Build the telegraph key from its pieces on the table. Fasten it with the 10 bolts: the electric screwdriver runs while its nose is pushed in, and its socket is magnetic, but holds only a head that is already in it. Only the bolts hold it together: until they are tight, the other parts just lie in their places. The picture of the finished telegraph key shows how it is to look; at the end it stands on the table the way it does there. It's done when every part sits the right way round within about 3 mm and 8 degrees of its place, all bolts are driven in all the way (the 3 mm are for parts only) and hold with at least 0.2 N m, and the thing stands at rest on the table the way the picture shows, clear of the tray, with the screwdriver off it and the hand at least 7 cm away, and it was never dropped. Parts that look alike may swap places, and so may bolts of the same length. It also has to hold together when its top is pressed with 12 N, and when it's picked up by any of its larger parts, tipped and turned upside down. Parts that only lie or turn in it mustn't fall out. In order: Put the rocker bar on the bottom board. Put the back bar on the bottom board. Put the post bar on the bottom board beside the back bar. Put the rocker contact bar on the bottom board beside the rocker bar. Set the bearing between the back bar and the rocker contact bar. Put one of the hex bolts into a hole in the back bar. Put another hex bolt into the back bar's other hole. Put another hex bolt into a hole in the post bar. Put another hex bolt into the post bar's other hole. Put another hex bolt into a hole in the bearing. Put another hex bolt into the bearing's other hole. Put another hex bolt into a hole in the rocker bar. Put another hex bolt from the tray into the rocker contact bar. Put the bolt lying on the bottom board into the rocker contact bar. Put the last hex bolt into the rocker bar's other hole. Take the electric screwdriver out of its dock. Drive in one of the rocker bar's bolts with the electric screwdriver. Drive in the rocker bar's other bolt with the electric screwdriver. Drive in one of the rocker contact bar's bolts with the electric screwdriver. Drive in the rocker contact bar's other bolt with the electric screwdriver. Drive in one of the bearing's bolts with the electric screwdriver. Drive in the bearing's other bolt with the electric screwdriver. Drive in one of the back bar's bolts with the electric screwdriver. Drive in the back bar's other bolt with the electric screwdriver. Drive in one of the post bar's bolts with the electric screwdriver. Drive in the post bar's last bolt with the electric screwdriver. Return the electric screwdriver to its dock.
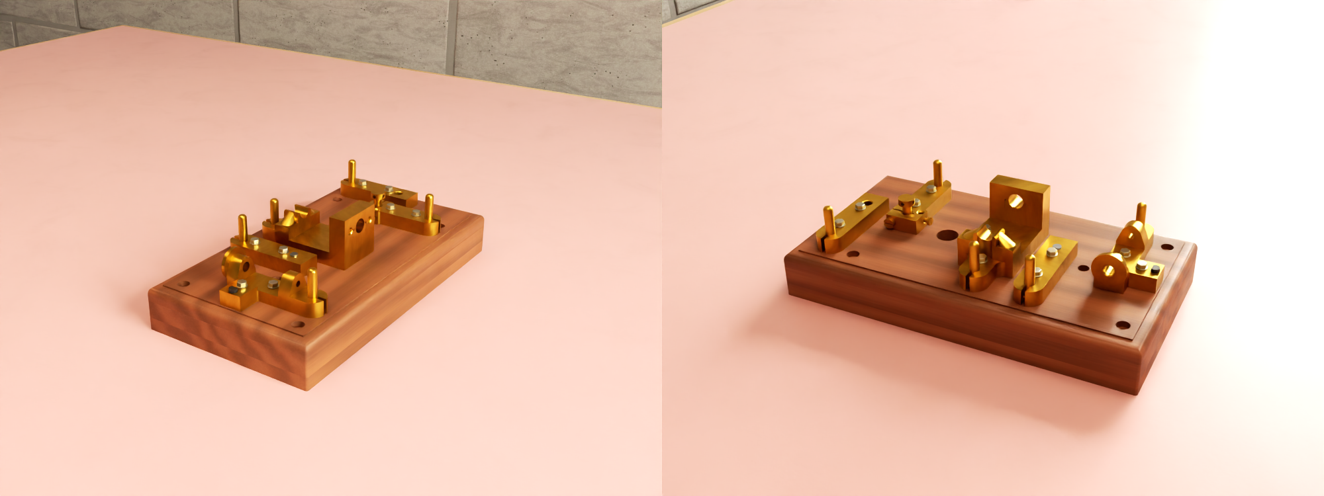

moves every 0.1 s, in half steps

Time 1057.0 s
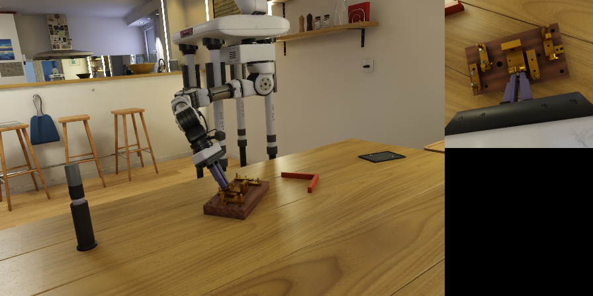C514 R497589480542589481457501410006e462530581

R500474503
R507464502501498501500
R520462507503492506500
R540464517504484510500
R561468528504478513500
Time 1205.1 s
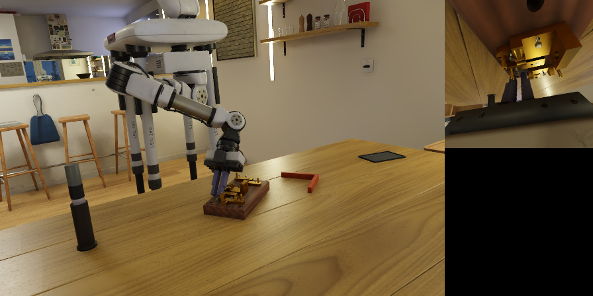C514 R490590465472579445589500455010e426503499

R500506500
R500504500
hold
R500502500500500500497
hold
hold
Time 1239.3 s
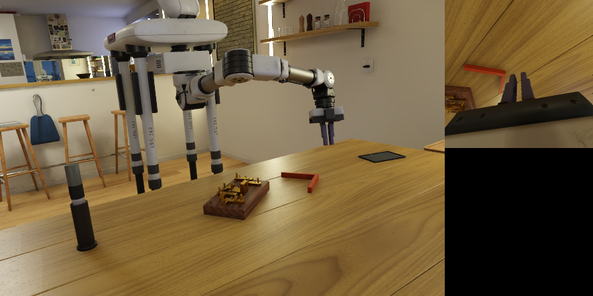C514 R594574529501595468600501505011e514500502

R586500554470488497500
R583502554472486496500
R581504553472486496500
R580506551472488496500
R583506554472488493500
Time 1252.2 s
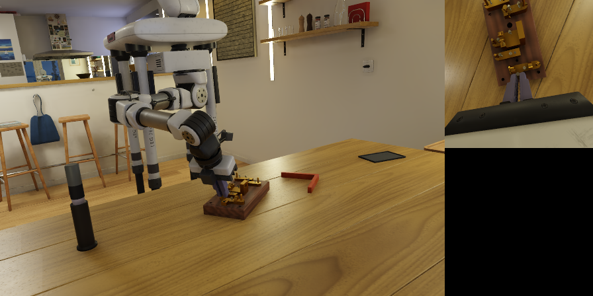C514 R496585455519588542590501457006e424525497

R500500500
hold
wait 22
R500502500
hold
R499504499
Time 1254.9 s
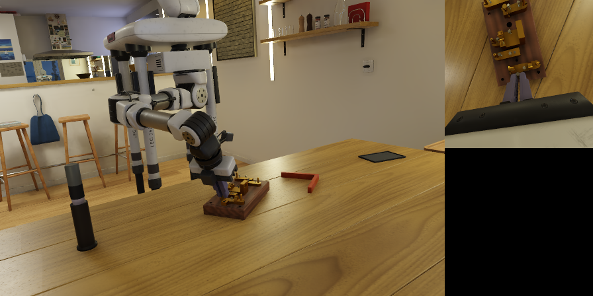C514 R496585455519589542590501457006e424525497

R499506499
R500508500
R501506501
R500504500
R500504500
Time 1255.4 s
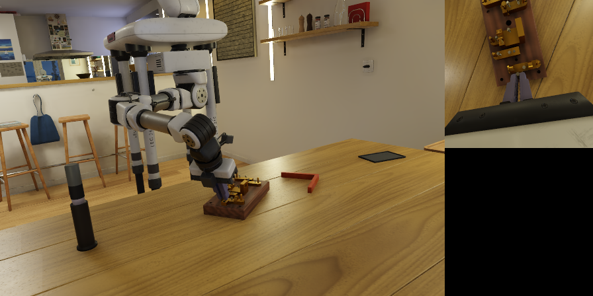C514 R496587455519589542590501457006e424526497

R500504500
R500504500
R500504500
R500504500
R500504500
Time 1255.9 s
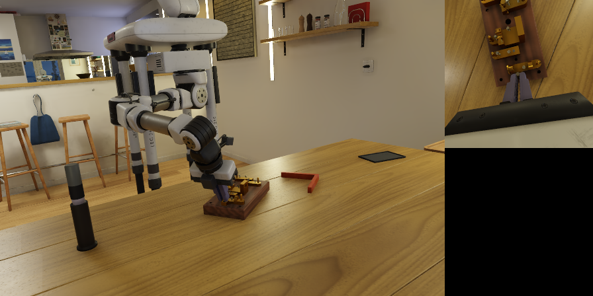C514 R496588455519589542590501457006e424527497

R500506500
R500506500
R500504500
R499502499
hold
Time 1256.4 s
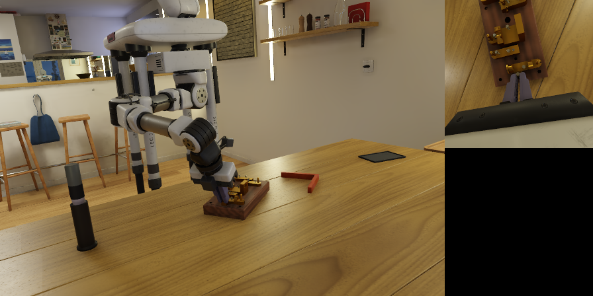C514 R496589455519589542590501457006e424527497

hold
hold
Re497530503
hold
hold
hold
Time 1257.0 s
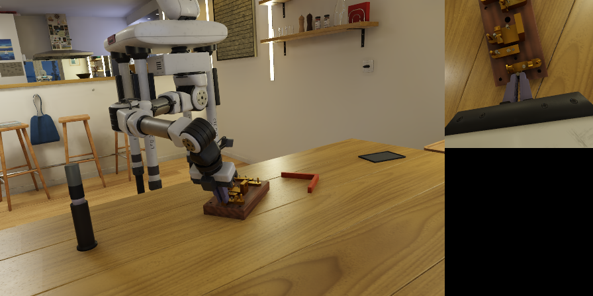C514 R496589455519589542590501457006e424531497

hold
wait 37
R500500500500500500504
hold
hold
hold
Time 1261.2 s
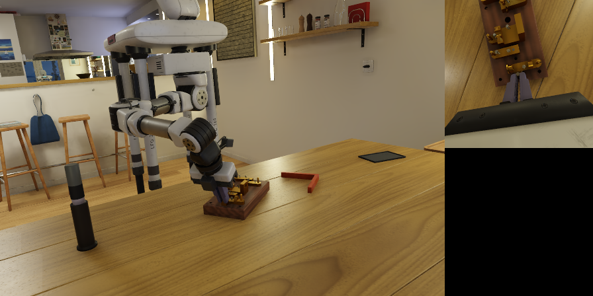C514 R496589455519589542590501457006e424531497

hold
hold
hold
hold
hold
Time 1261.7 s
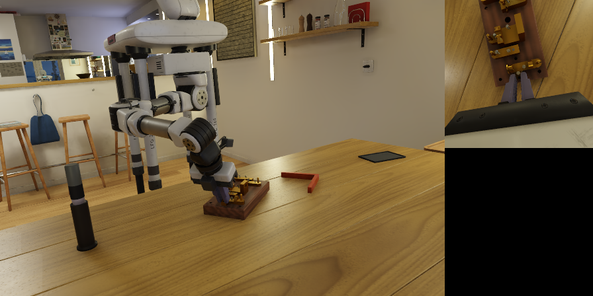C514 R496589455519589542590501457010e424531497

hold
hold
hold
hold
hold
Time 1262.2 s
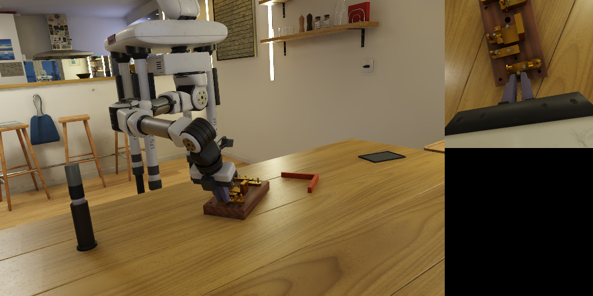C514 R496589455519589542590501457010e424531497

hold
hold
hold
hold
hold
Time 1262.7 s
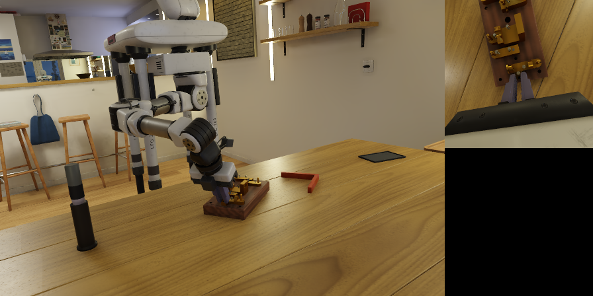C514 R496589455519589542590501457010e424531497

hold
hold
hold
hold
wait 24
R501494501
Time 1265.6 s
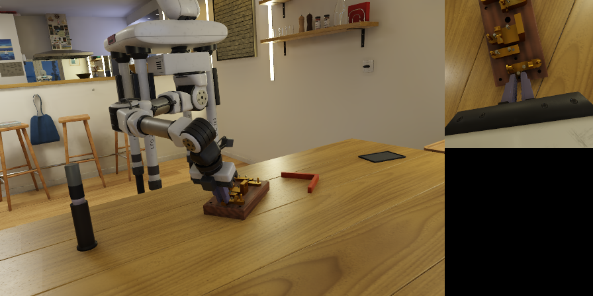C514 R496589455519589542590501457010e424531497

R501486501
R500472500
R499456499
R493444498500502500500
R487434498499506501500
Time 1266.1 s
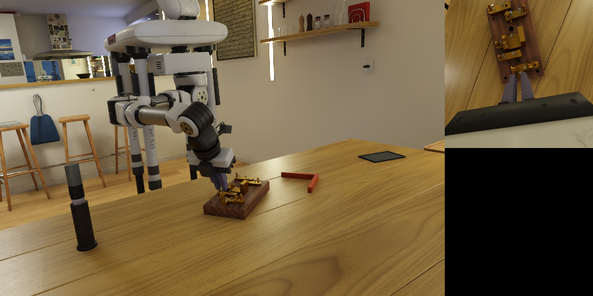C514 R495578455519589542590501456010e423527497

R469434490494518503500
R444440478493532504500
R423450470490542507536
R415458467488546508500
R411466465490548509500
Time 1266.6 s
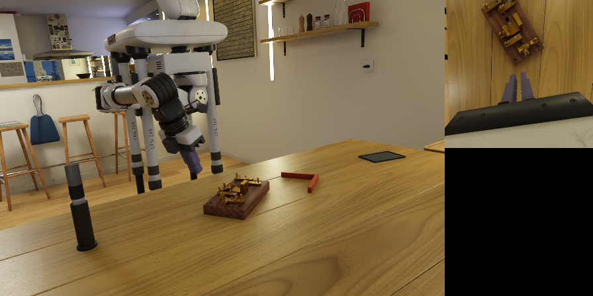C514 R477564448526593526569501428013e411517506

R411470465491548511500
R411472468492550512500
R409474469492550512500
R409472469494550514500e477462534
R411470471494548514500
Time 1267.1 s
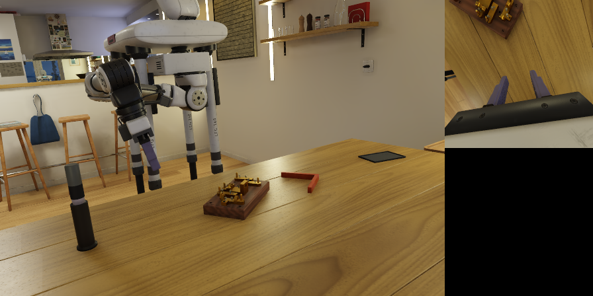C514 R453556439522597507529501404046e402508516

R412468472497548514500
R412468472498550515500
R412468470498550515500
R409468469501550516500
R409470469502548514500
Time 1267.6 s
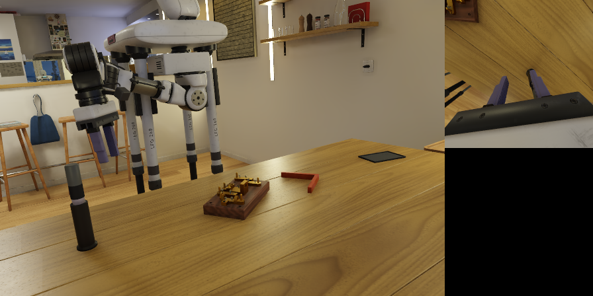C514 R428547431510599499482501402046e402500520

R415470470502544514500
R427476474502538511500
R446478479501530510500
R461486484502522509500
R475490490503516506500
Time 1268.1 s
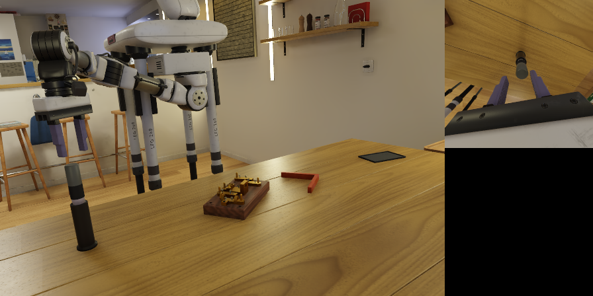C514 R412541426501600500454500411046e407496516

R487496495
R496498498500504503500
hold
R500500500500500500500
hold
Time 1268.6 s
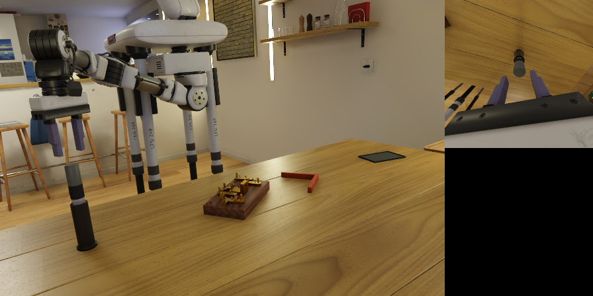C514 R411541425500600500451500413046e408496515

R500500500
hold
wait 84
R499504501
R496508501
R494524503
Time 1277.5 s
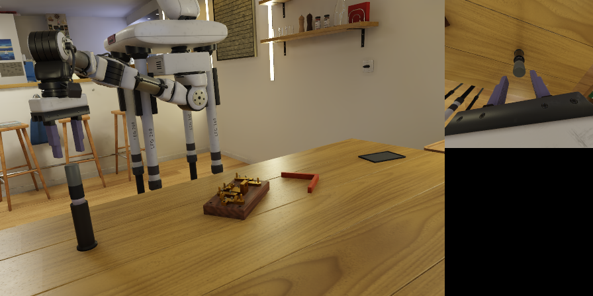C514 R410542425500600500452500412046e408496515

R497548500
R499568499
R500582500
R500580500
R500564500
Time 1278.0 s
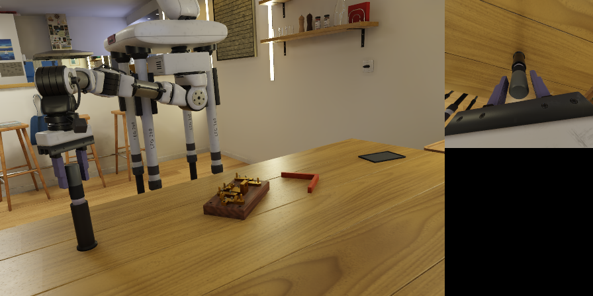C514 R410559426500600500452500412046e404504516

R500546500
R500532500
R500520500
R500512500
R499510501
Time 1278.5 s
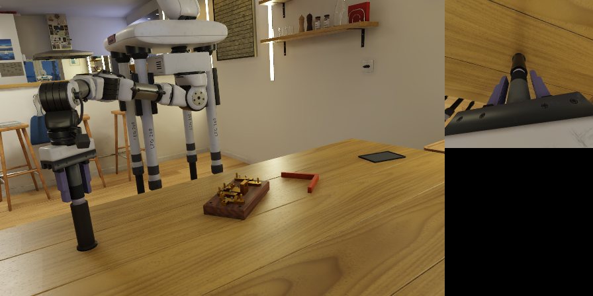C514 R410568426500600500452500413046e403508516

R500508500
R500504500500500500460
R500500500500500500460
R500500500500500500460
R500500500500500500460
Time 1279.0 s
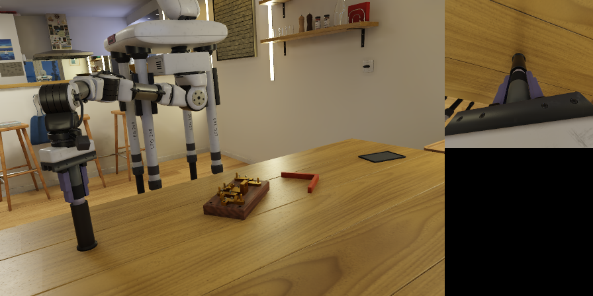C514 R410569426500600500452500413031e403508516

R500500500500500500469
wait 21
R500494500
R501484499
R501470499
R500458497
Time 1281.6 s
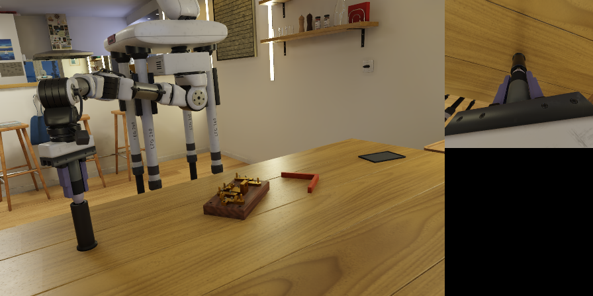C514 R410565425500600500452500413031e403507516

R499448499
R499440499
R499432501
R500426503
R500430503
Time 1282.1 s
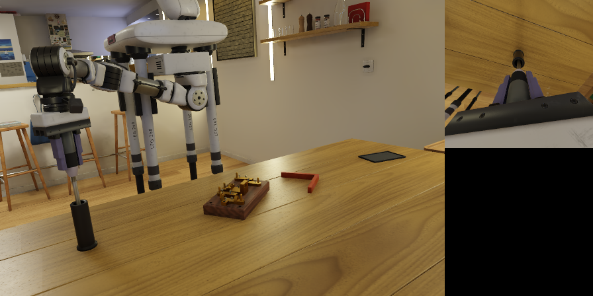C514 R410547425500600500452500413031e406500515

R500438500
R500450500
R501460501
R501470501
R501480499
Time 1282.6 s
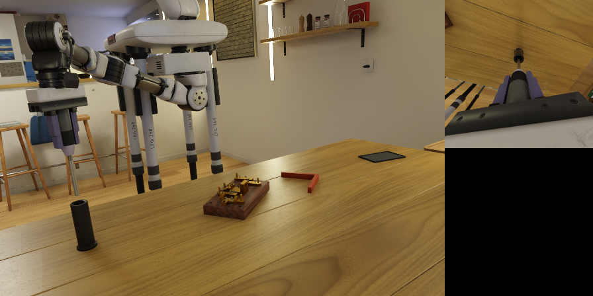C514 R410537426500600500452500413031e409495515

R500490500
R500496500
hold
hold
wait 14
R506494503
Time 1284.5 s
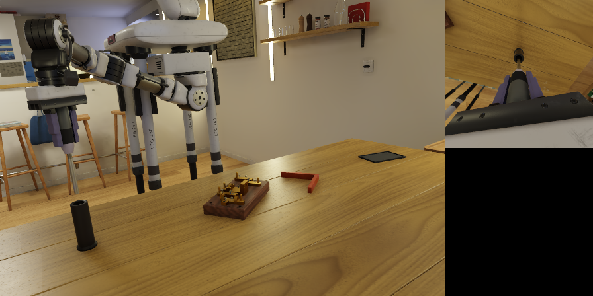C514 R410536425500600500452500413031e410494514

R513488505
R526488511
R540490517
R554492521
R568494524
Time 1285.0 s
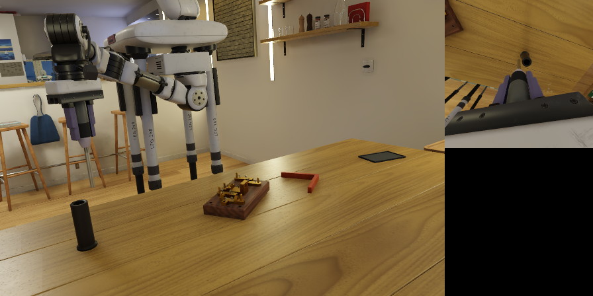C514 R421533429500600500451500413031e408491517

R584498529e493496510
R592498535e490510504
R595500538
R596500539
R599498539
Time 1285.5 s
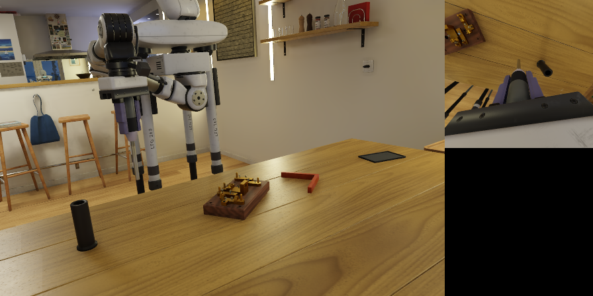C514 R443534438499600500451500413031e407491519

R598496538e512496489
R595498535e512514478
R595500532
R598502532
R598502532
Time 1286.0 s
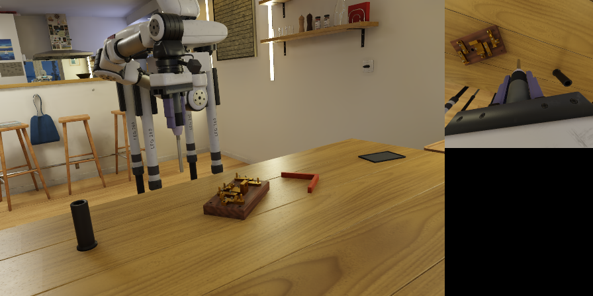C514 R472534449499600500451500413031e411491515

R595504532
R593510534
R584520532
R571530524
R546538517
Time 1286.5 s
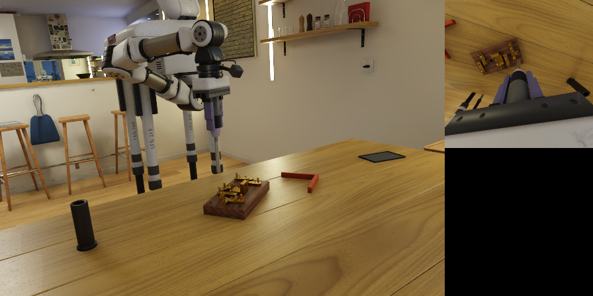C514 R495540456499600500452500412031e420490508

R521544511
R505538506
R500528500
R499514499
hold
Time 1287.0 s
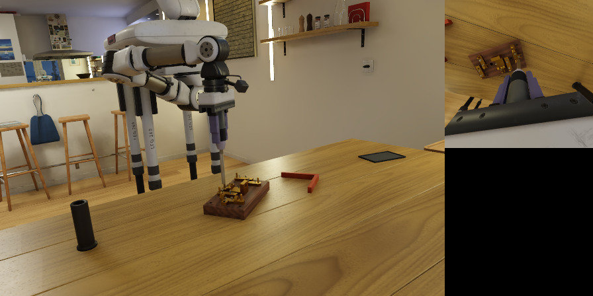C514 R496548457500600500452500413031e420493506

hold
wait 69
R500502500
R500506500
R501508499
R503508500
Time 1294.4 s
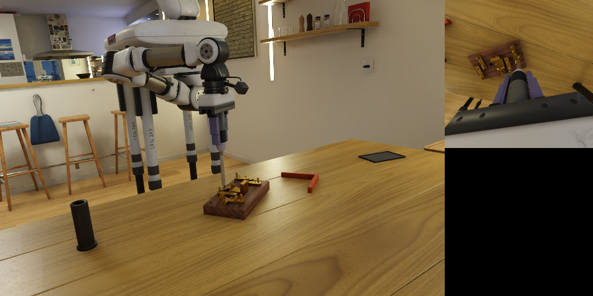C514 R496549457500600500452500413031e420494506

R503508500
R501508499
R501508499
R500508500
R500508500
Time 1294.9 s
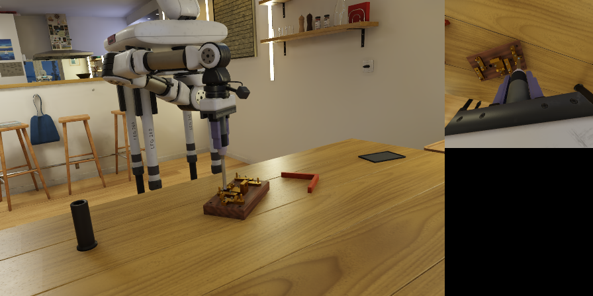C514 R497552457500600500452500413031e421495505

R499510499
R500510500
R500510500
R500510500
R501510501
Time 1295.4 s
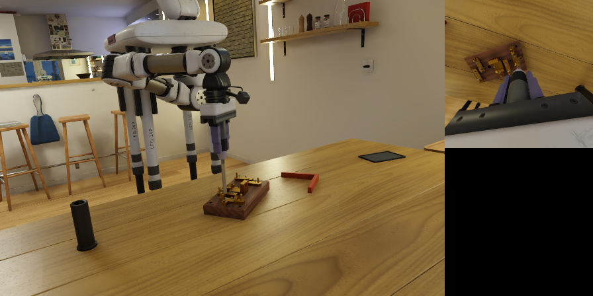C514 R497555457500600500452500413031e420496505

R500508503
R500508503
R500508500
R499506499
R499504499
